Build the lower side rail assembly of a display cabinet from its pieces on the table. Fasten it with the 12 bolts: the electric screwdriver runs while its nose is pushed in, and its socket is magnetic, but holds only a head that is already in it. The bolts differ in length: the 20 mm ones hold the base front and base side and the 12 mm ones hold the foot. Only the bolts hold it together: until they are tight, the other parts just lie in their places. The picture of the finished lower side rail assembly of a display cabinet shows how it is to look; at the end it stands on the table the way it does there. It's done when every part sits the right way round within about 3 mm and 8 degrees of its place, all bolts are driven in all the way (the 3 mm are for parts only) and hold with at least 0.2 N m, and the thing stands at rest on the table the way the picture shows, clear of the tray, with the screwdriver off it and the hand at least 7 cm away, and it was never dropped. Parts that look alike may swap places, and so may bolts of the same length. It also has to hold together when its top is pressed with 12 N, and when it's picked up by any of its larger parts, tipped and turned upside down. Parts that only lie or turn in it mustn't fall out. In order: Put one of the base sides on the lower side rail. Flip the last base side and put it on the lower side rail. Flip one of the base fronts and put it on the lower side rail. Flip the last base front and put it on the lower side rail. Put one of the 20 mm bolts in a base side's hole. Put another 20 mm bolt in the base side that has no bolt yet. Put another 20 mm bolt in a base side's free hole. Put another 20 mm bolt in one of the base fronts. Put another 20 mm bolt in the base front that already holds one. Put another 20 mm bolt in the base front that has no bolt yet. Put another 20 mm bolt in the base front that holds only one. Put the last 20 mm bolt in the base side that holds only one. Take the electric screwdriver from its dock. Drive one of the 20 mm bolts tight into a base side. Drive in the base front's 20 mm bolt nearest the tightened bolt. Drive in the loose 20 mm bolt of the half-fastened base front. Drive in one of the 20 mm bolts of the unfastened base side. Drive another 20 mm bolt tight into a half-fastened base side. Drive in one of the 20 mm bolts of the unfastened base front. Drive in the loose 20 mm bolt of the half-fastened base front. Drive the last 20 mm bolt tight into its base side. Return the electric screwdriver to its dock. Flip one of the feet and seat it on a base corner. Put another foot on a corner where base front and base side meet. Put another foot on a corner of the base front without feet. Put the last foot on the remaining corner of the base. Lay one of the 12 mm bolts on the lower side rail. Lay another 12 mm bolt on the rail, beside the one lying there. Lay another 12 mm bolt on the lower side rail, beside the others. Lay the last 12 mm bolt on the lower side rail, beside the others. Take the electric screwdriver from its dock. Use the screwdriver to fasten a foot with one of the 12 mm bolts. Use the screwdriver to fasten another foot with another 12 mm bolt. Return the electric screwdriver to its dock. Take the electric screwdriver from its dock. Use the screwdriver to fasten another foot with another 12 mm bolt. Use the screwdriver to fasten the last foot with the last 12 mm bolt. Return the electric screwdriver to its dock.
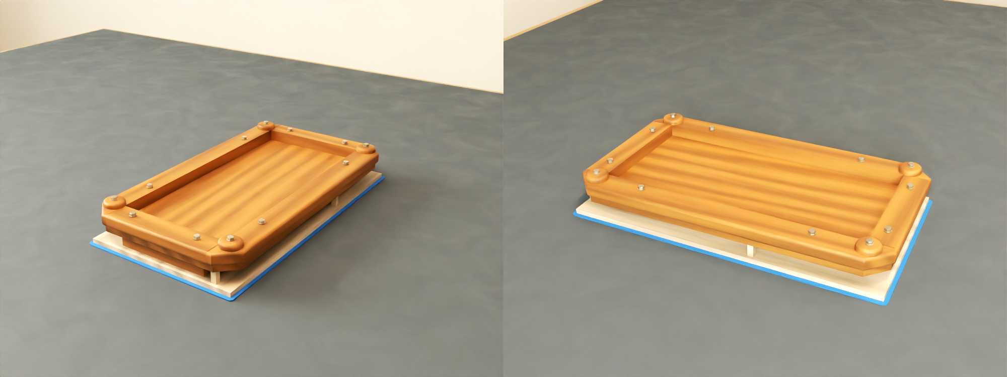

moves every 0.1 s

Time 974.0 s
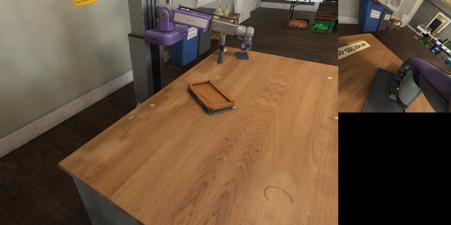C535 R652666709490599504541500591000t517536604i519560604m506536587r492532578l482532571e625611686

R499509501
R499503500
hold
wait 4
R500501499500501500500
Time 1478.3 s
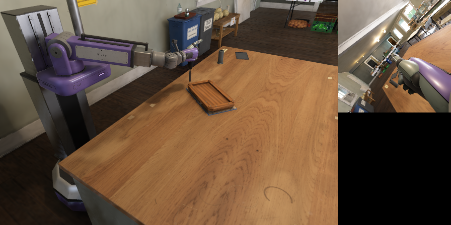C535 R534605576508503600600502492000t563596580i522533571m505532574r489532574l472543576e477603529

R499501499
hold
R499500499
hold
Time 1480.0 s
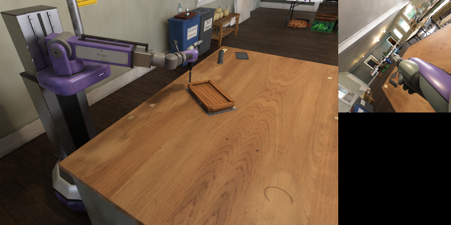C535 R534607576508504600600502492000t563596580i522533571m505532573r489532574l472543576e477604529

R499494499
R499494500
hold
hold
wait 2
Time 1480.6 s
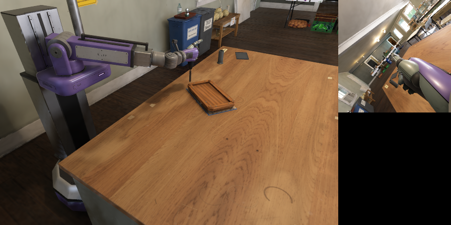C535 R534605576508503600600502492000t563596580i522533571m505532573r489532574l472543576e477603529

hold
hold
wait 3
R498499500
R498500500
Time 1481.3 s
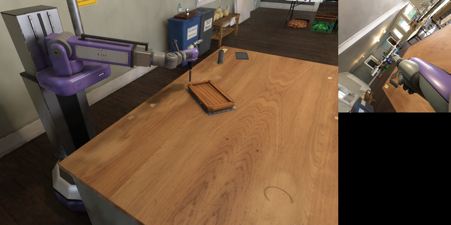C535 R534605576508503600600502492000t563596580i522533571m505532573r489532574l472543576e477603529

hold
R499500500
R499500500
R499500500
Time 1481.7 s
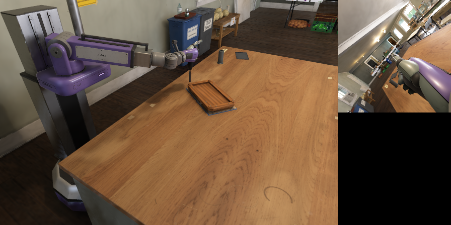C535 R533606577508503600600502492000t563596580i522533571m505532573r489532574l472543576e477603529

R499500500
hold
R499500499
hold
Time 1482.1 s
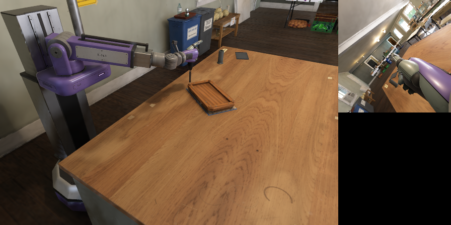C535 R534607577508503600600502492000t563596580i522533571m505532573r489532574l472543576e477604529

hold
R498499500
hold
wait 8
R500499498500500500500
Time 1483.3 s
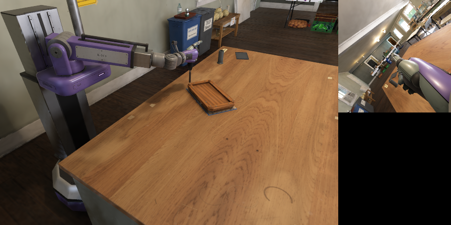C535 R533607577508503600600502492000t563596580i522533571m505532573r489532574l472543576e477604529

R500499497
R499499497500499500500
hold
hold
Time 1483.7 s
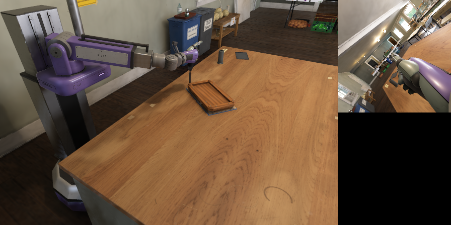C535 R533607576507503600600502493000t563596580i522533571m505532573r489532574l472543576e477605528

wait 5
R500499500
R500500500
hold
R499500500
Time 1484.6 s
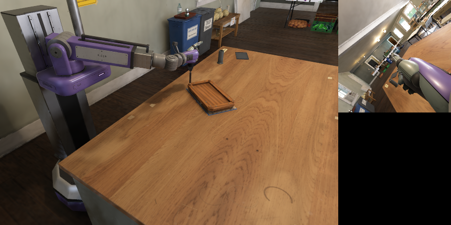C535 R534608576507503600600502493000t563596580i522533571m505532573r489532574l472543576e478605528

hold
R500499500
R499499500
hold
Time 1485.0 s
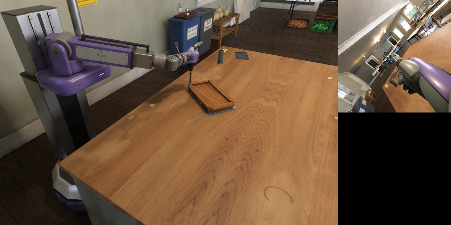C535 R534608576507503600600502493000t563596580i522533571m505532573r489532574l472543576e478605529

R498499500
R498500500
hold
R498500499
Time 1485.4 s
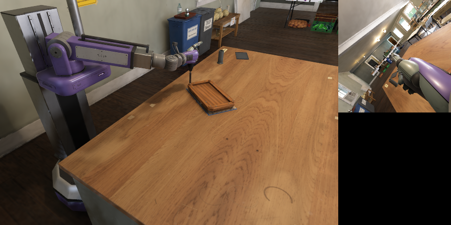C535 R534608576507503600600502493000t563596580i522533571m505532573r489532574l472543576e477605529

hold
R499499498
R500499498
hold
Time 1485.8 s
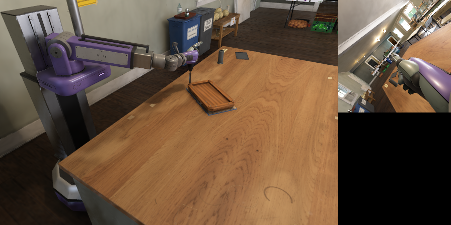C535 R534608576507503600600502493000t563596580i522533571m505532573r489532574l472543576e477605529

R500498499
R500499499
hold
R500499500
hold
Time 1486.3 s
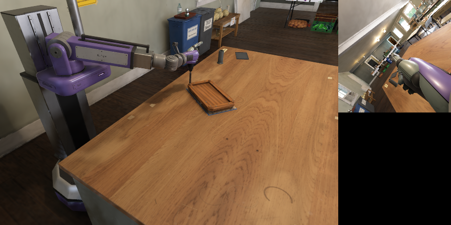C535 R534608576507503600600502493000t563596580i522533571m505532573r489532574l472543576e478605529

R500499501500500499500
R499499501
R498499501
R497499500
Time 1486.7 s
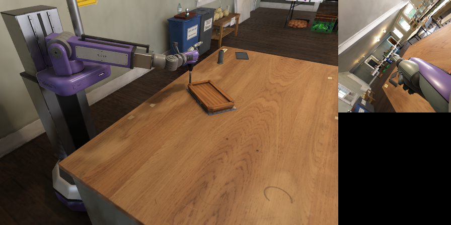C535 R534608577507503600600502493000t563596580i522533571m505532573r489532574l472543576e478605529

hold
R498498499
R498498499
R498499498
hold
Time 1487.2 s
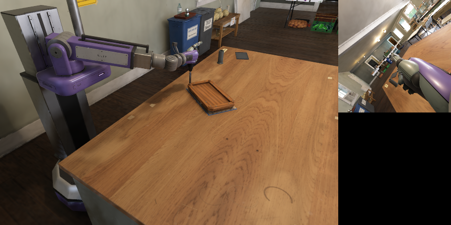C535 R533608576507503600600501493000t563596580i522533571m505532573r489532574l472543576e477606529

R499499498
R500499498
R501499498
R501499499
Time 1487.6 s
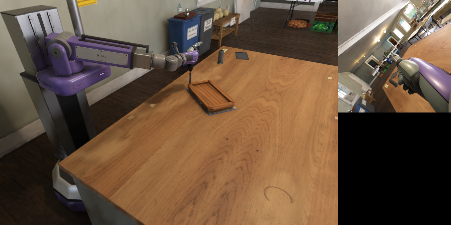C535 R534608576507502600600502493000t563596580i522533571m505532573r489532574l472543576e478606528

R501499500
R501499501
hold
R499499501
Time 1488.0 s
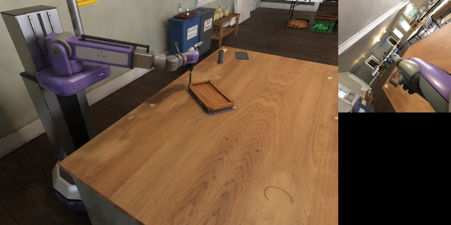C535 R534608576507503600600502493000t563596580i522533571m505532573r489532574l472543576e478606529

R498499501
R498499501
R498499501
R497498500
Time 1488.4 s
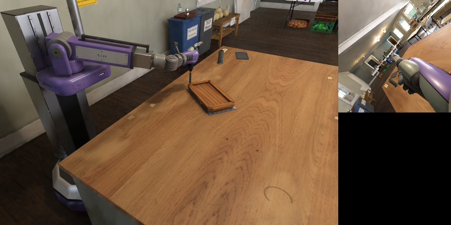C535 R534608577507503600600502493000t563596580i522533571m505532573r489532574l472543576e478605529

R497499499
R497499498
hold
hold
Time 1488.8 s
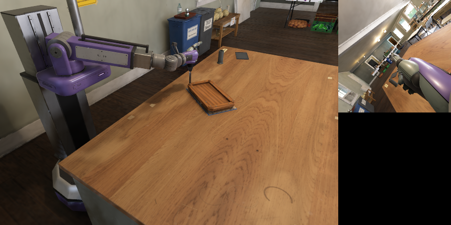C535 R533608576507503600600501493000t563596580i522533571m505532573r489532574l472543576e477606529

R499499499
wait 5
R500499499
R501499499
R502499499
hold
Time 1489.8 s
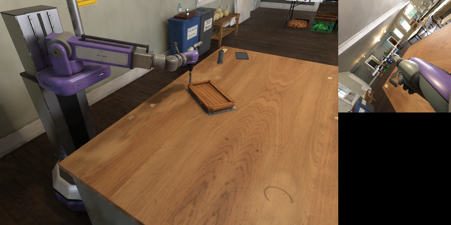C535 R534608576507503600600502493000t563596580i522533571m505532573r489532574l472543576e478606529

R501499499
hold
hold
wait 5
R498500499
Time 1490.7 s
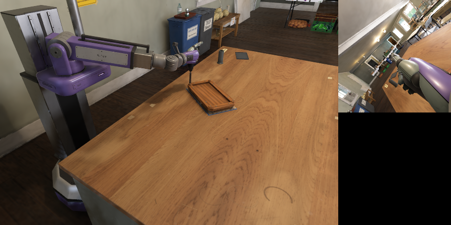C535 R534608576507503600600502493000t563596580i522533571m505532573r489532574l472543576e478606529

R497500500
R498501500
R499501500
R499501500
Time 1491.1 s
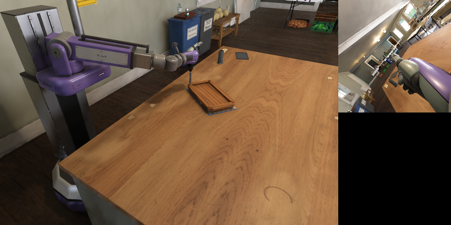C535 R534609576507503600600502493000t563596580i522533571m505532573r489532574l472543576e478606529

R499501500
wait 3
R499501499
hold
hold
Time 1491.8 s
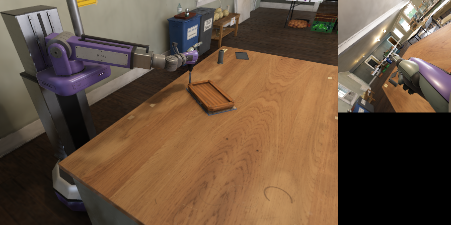C535 R534609576507503600600502493000t563596580i522533571m505532573r489532574l472543576e477606529

hold
hold
hold
hold
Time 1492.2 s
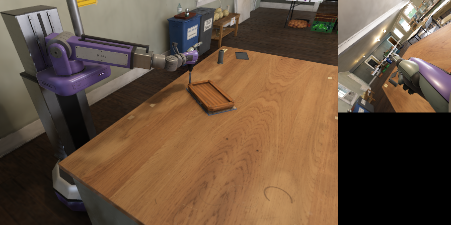C535 R534609576507503600600502493000t563596580i522533571m505532573r489532574l472543576e477606529

R500501499
hold
hold
hold
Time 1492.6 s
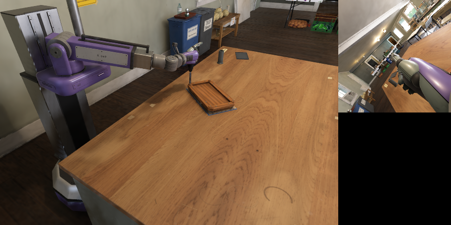C535 R534609576507503600600502493000t563596580i522533571m505532573r489532574l472543576e478606529

hold
hold
hold
R499501500
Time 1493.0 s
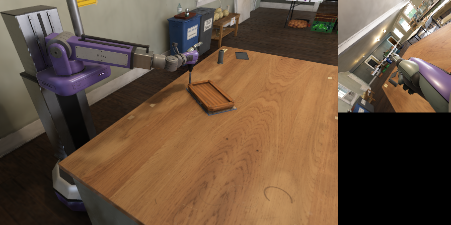C535 R534609576507503600600502493000t563596580i522533571m505532573r489532574l472543576e478606529

hold
hold
hold
hold
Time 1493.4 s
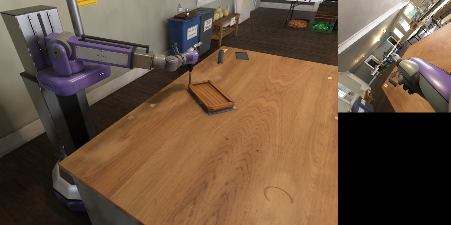C535 R534609576507504600600502493000t563596580i522533571m505532573r489532574l472543576e478606529

hold
hold
hold
R499501499
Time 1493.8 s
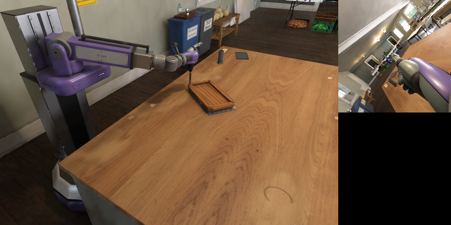C535 R534609576507504600600502493000t563596580i522533571m505532573r489532574l472543576e478606529

hold
hold
R500501499
hold
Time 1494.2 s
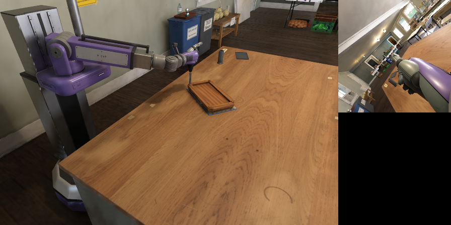C535 R534610576507503600600502493000t563596580i522533571m505532573r489532574l472543576e478606529

hold
R499501499
hold
R499502499
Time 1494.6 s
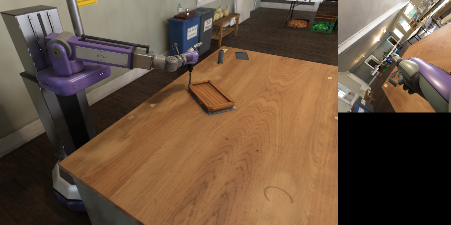C535 R534610576507503600600502493000t563596580i522533571m505532573r489532574l472543576e478606529

hold
hold
hold
hold
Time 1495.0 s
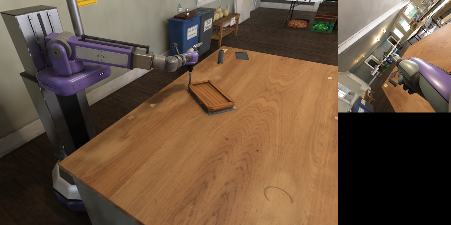C535 R534610576507503600600502493000t563596580i522533571m505532573r489532574l472543576e478607529

hold
hold
hold
R499502499
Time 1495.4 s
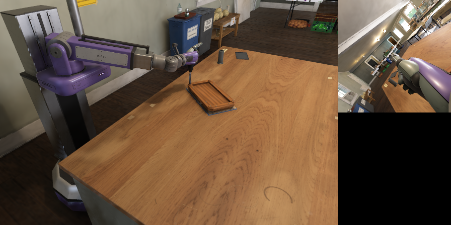C535 R534610576507503600600502493000t563596580i522533571m505532573r489532574l472543576e478607529

hold
hold
hold
hold
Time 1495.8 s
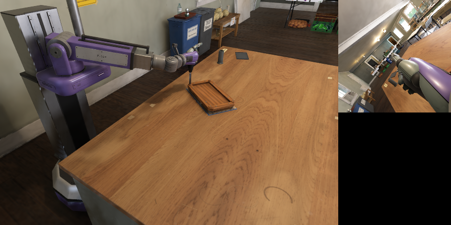C535 R533610576507503600600501493000t563596580i522533571m505532573r489532573l472543576e478607529

R500501499i500500494r500500495
Rm500500493
hold
hold
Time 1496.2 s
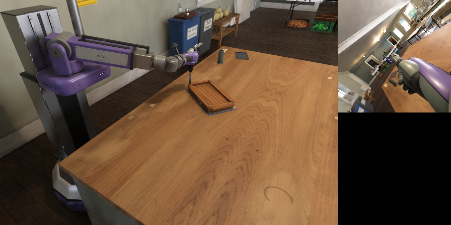C535 R534610576507503600600502493000t563596580i522533571m505532573r489532574l472543576e478607529

hold
hold
R499502499
hold
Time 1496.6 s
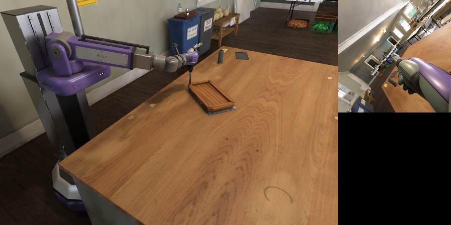C535 R534610576507504600600502493000t563596580i522533571m505532573r489532574l472543576e478607529

hold
hold
hold
hold
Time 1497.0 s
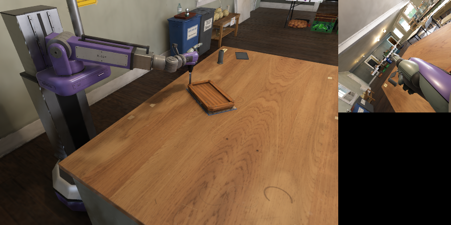C535 R534611576507504600600502493000t563596580i522533571m505532573r489532574l472543576e478607529

hold
hold
hold
hold
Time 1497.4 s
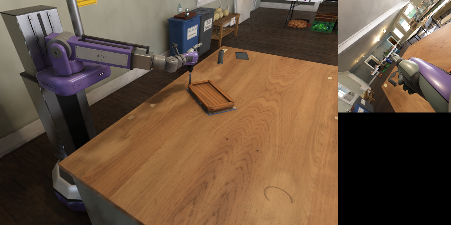C535 R534611576507504600600502493000t563596580i522533571m505532573r489532574l472543576e478607529

hold
hold
hold
hold
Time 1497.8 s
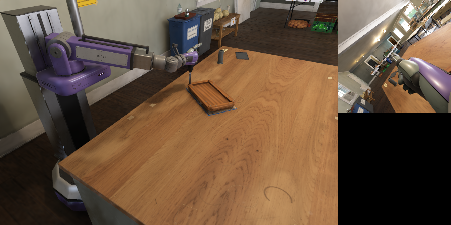C535 R534611576507504600600502493000t563596580i522533571m505532573r489532574l472543576e478607529

hold
hold
hold
hold
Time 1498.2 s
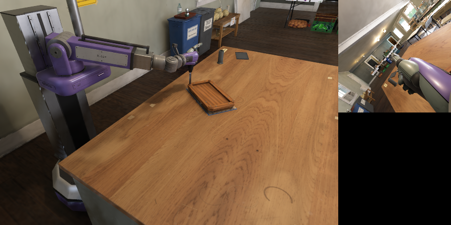C535 R534611576507504600600502493000t563596580i522533571m505532573r489532574l472543576e478607529

hold
hold
hold
hold
